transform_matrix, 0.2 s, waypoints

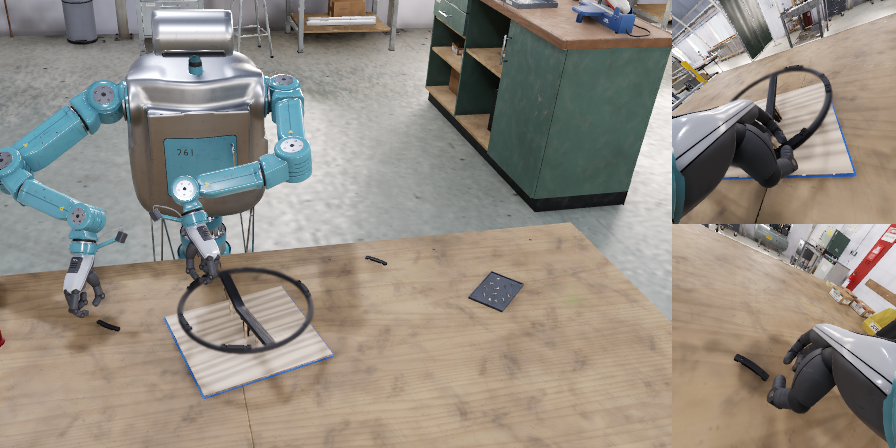R 548 -298 31, 15 21 -97, 82 -57 0, 12, tips 17 28 106, 18 66 108, 6 43 74. L 556 -45 91, 19 -22 -96, -77 -64 -1, 0, tips 18 -36 107, 19 -58 107, 7 -45 63. Base. Camera 1930 -95 1093, -82 23 -52, 24 97 5
right matrix: 0.552 0.820 0.149 0.548 0.792 -0.572 0.213 -0.298 0.260 0.000 -0.966 0.031; gripper: 0.012; thumb: 0.017 0.028 0.106; index: 0.018 0.066 0.108; middle: 0.006 0.043 0.074
left matrix: 0.606 -0.771 0.194 0.556 -0.740 -0.636 -0.217 -0.045 0.291 -0.012 -0.957 0.091; gripper: 0.000; thumb: 0.018 -0.036 0.107; index: 0.019 -0.058 0.107; middle: 0.007 -0.045 0.063
base: 0.000 0.000 0.000

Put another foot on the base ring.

right matrix: 0.554 0.819 0.149 0.548 0.789 -0.574 0.218 -0.297 0.264 -0.003 -0.964 0.032; gripper: 0.011; thumb: 0.018 0.029 0.106; middle: 0.006 0.044 0.074
left matrix: 0.611 -0.767 0.193 0.557 -0.737 -0.641 -0.213 -0.045 0.287 -0.012 -0.958 0.091; gripper: 0.006; thumb: 0.018 -0.031 0.107; index: 0.018 -0.062 0.107; middle: 0.007 -0.044 0.063
base: 0.000 -0.001 0.000
